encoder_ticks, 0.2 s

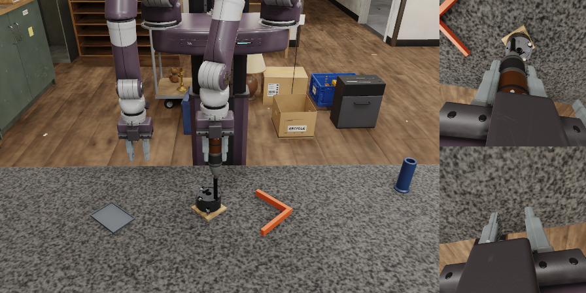R joints 14 35 69 75 -15 1 1, 328 -256 132, -1 0 -100, -1 -100 0, 36. L joints -29 54 25 73 1 28 28, 451 -25 210, -1 0 -100, 1 -100 0, 37. Torso joints 905. Base. Camera 1277 -32 748, -85 2 -53, 2 100 0
2205,2447,2835,2900,1880,2060,2064,36,1723,2661,2338,2880,2054,2365,2372,37,905,0,0,2048

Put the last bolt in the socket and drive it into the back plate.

2205,2446,2835,2901,1880,2060,2064,36,1724,2670,2338,2874,2054,2362,2372,27,905,0,0,2048
